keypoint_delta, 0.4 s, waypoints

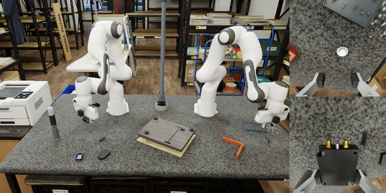R -376 742 1194, 0 100 1, 78 1 -63, 54. L 780 752 1137, -1 100 0, 98 1 21, 48. Camera 879, 0 44 90, 100 0 0

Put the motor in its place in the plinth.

R593500475509501493496500508 L516546501503500499503501498
